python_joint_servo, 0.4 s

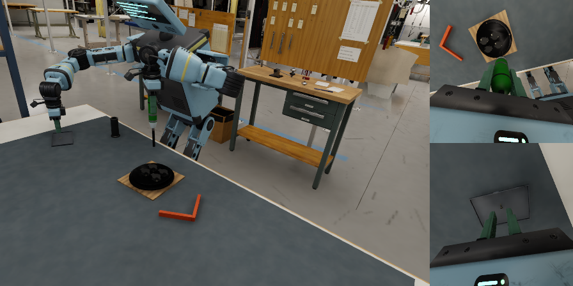R joints 104 40 -97 79 85 -75 67, 573 -279 818, 0 0 -100, -47 -88 0, 23. L joints 123 56 -79 111 101 -105 26, 451 282 1070, -1 1 -100, -51 -86 0, 33. Torso joints 426. Base. Camera 1126 1044 1466, -74 -49 -47, -59 80 10
right.servo_j([1.819, 0.704, -1.694, 1.371, 1.486, -1.309, 1.172])
right.gripper.move(0.023)
left.servo_j([2.143, 0.977, -1.385, 1.933, 1.763, -1.834, 0.453])
left.gripper.move(0.033)
torso.move(0.426)
base.move(0.000, 0.000, 0.000)

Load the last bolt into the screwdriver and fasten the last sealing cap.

right.servo_j([1.823, 0.705, -1.691, 1.370, 1.489, -1.316, 1.170])
left.servo_j([2.144, 0.976, -1.384, 1.932, 1.765, -1.836, 0.454])
left.gripper.move(0.000)
